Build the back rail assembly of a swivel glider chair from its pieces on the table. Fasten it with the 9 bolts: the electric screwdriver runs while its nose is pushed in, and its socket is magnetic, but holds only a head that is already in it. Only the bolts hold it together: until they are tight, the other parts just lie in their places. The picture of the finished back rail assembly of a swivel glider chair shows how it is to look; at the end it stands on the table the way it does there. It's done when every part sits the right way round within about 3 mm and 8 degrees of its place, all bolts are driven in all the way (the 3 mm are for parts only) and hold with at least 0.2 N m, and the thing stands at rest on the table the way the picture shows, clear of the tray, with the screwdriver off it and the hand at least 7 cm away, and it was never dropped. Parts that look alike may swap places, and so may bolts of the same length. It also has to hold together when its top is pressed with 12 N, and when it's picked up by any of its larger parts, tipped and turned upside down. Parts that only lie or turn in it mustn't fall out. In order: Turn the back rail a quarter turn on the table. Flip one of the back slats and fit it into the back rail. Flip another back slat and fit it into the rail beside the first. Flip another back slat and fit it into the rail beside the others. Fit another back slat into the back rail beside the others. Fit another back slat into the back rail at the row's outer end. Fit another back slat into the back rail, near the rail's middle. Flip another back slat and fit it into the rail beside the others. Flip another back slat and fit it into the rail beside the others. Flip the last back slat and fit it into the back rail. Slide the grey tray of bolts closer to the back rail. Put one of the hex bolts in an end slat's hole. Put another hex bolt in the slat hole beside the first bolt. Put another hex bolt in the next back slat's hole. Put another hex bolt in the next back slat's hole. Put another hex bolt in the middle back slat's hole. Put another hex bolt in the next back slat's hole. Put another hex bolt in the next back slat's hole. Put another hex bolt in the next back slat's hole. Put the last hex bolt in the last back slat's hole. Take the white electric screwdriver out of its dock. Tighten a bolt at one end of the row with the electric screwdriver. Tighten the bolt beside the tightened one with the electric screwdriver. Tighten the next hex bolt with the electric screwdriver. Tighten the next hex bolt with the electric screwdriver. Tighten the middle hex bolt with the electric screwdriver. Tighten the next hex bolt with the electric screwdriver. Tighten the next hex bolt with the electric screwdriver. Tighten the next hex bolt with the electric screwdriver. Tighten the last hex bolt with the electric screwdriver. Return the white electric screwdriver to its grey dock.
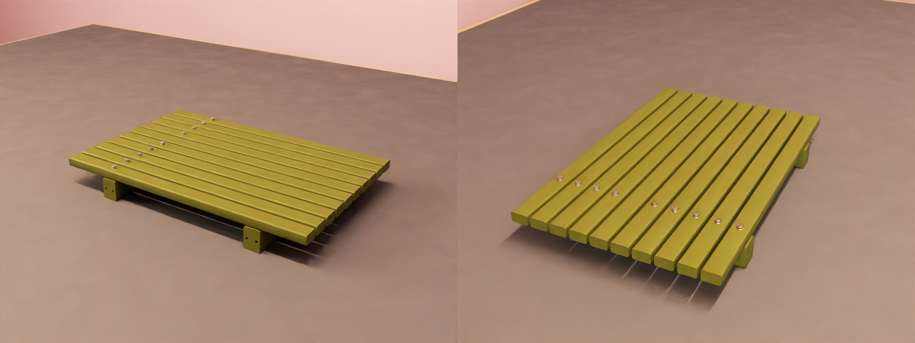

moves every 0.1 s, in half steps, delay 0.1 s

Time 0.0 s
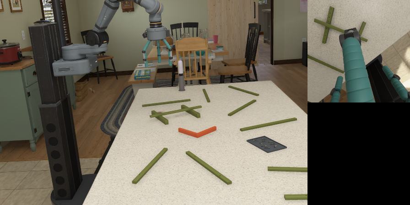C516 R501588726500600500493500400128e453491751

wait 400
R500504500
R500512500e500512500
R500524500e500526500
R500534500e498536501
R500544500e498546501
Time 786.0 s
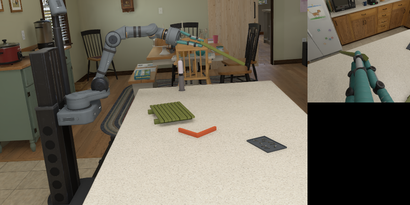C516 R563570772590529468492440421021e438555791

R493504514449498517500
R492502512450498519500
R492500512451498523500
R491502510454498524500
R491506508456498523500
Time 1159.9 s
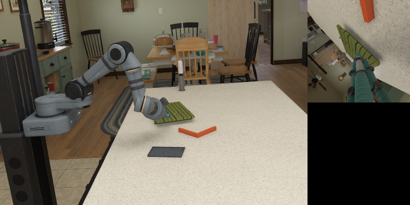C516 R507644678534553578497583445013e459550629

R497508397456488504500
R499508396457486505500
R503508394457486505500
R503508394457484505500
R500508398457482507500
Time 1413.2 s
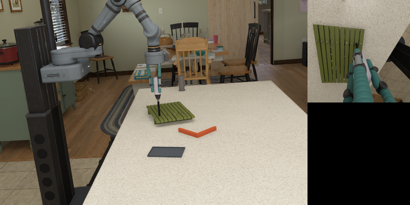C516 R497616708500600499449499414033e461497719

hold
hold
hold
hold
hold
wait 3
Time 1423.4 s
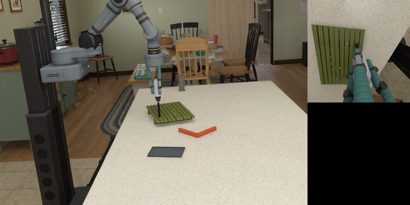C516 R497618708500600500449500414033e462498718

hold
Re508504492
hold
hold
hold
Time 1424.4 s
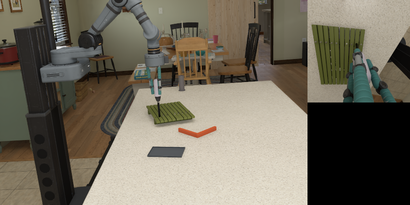C516 R497618708500600499449500414033e463498718

hold
hold
hold
hold
hold
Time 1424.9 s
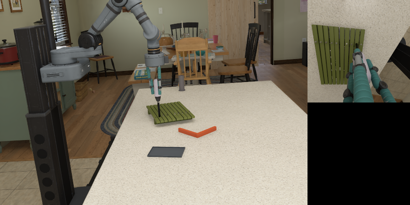C516 R497618708500600499449500414033e463498718

hold
hold
hold
hold
hold
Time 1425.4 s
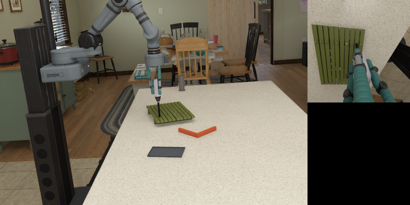C516 R497618708500600499449500414033e463498718

hold
hold
hold
hold
hold
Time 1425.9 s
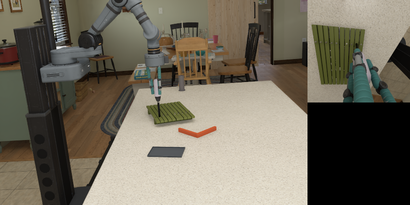C516 R497618708500600499449500414033e463498718

hold
hold
hold
hold
hold
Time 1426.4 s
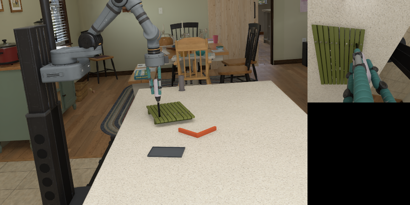C516 R497618708500600499449500414033e463498718

hold
hold
hold
hold
hold
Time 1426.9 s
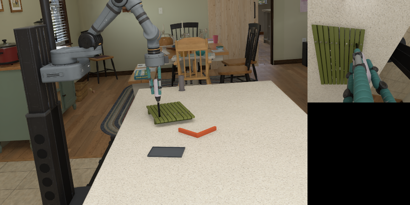C516 R497618708500600499449500414033e463498718

hold
hold
hold
hold
hold
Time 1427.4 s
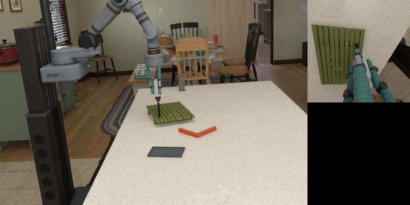C516 R497618708500600499449500414033e463498718

hold
hold
hold
hold
hold
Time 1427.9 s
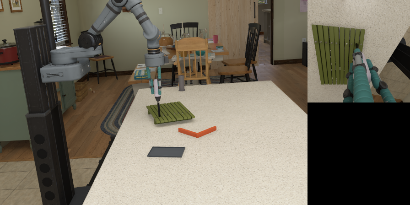C516 R497618708500600499449500414033e463498718

hold
hold
hold
hold
R501508502
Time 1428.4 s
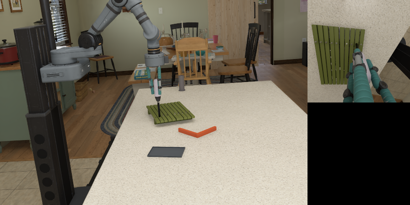C516 R497618708500600499449500414033e463498718

R500496500
R500484500
R500480500
R501474502
R506474499
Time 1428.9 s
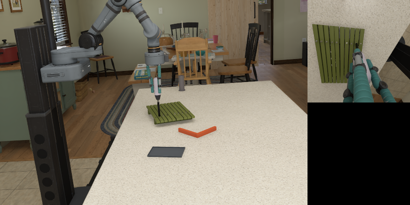C516 R497615708500600500449500414033e460495718

R512480497
R516488496
R517494495
R518498497
R516498497
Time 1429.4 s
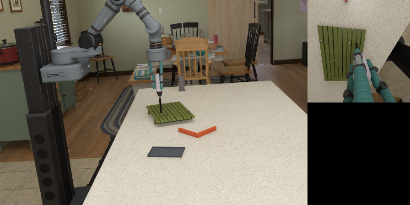C516 R500611707499600500449500414033e461496718

R510498498
R506498498
hold
hold
hold
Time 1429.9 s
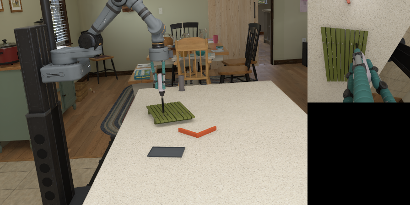C516 R502612707500600500449500414033e462497718

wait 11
R500502504
R499504507
R497504508
R499504507
R498504505
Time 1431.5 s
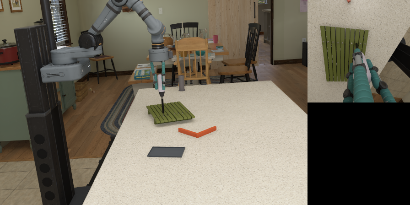C516 R502613708500600500449500414033e462497719

R498504505
R497506503
R497506503
hold
R500502500
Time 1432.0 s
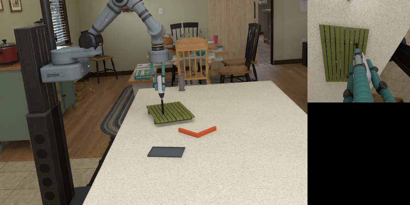C516 R502615709500600500449500414033e463498719

R500502500
R500502500
R500502500
R500502500
hold
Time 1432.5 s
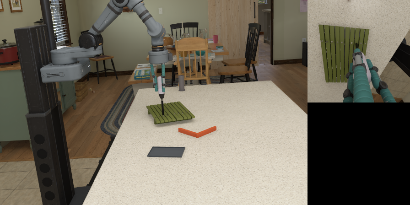C516 R502616709500600500449499414033e463498719

R501500502
hold
R500498500
hold
hold
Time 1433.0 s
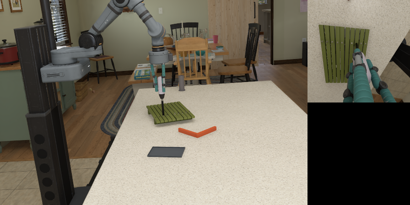C516 R502616709500600499449499414033e464498719

hold
hold
hold
hold
hold
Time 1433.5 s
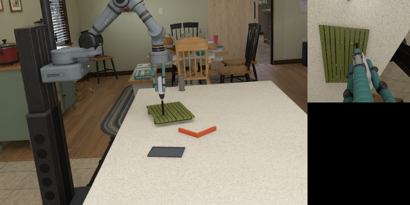C516 R502616709500600500449499414033e464498719

hold
hold
hold
hold
hold
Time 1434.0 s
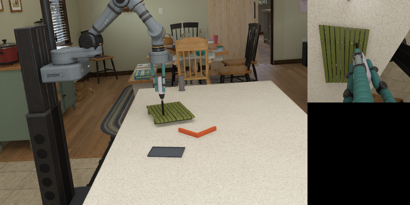C516 R502616709500600500449499414033e464498719

hold
hold
hold
hold
hold
